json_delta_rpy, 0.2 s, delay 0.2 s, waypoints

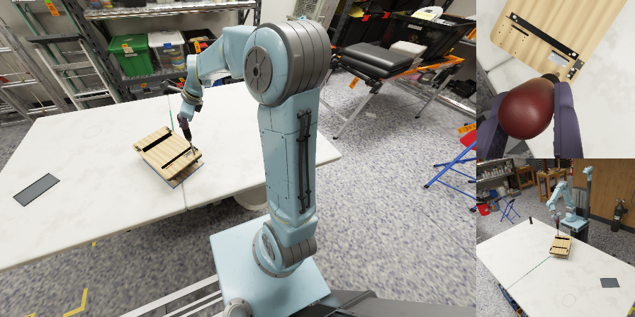R 550 185 297, 15 47 -87, 96 -29 1, 34. Base. Camera 11 159 674, 59 -21 -78, -34 -94 0

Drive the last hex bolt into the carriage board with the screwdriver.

{"arm": {"position": {"x": 0.0, "y": 0.4, "z": 0.7}, "rotation": {"roll": 0.5, "pitch": -0.2, "yaw": -2.5}, "grip": 0.36}, "base": {"forward": -0.1, "left": 0.2, "turn_left": 0.0}}
